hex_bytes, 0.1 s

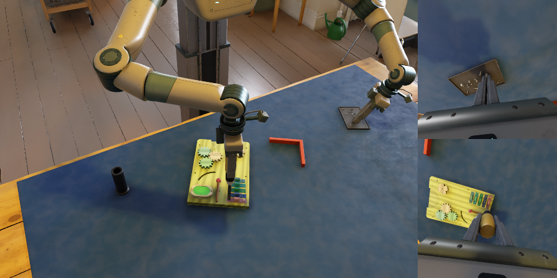R 64 797 695, 1 100 -1, 4 -1 -100, 35. L 630 958 1110, -34 93 10, -28 0 -96, 2. Base. Camera 1736, 0 69 72, 100 0 0

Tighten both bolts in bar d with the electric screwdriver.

800800800800800800FF5800800800800800800FFF800800800
